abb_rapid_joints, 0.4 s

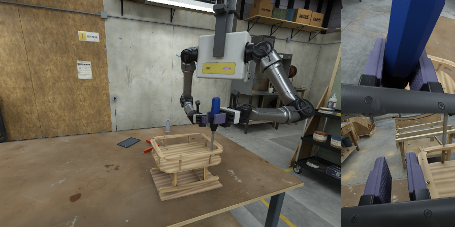R joints -19 10 -35 108 124 -21 55, 310 46 262, 60 78 17, 79 -61 0, 22. L joints 16 37 -44 110 -37 -19 -106, 539 134 345, 88 -47 -1, -47 -88 0, 32. Torso joints 540. Base. Camera 1154 319 519, -82 -51 -25, -54 84 3
T_ROB_R: MoveAbsJ [-18.6,9.9,-34.6,108.4,123.7,-20.7,54.6], vmax, fine, tool0;
T_ROB_R: g_MoveTo 22.4;
T_ROB_L: MoveAbsJ [16.3,36.8,-43.8,110.4,-37.2,-19.4,-105.9], vmax, fine, tool0;
T_ROB_L: g_MoveTo 31.8;
Set_torso [540.0];
Set_base [0.0,0.0,0.0];

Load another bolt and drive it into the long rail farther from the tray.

T_ROB_L: MoveAbsJ [16.5,36.9,-44.0,110.5,-37.0,-19.6,-106.0], vmax, fine, tool0;
T_ROB_L: g_MoveTo 19.9;
Set_base [0.0,-0.1,0.0];
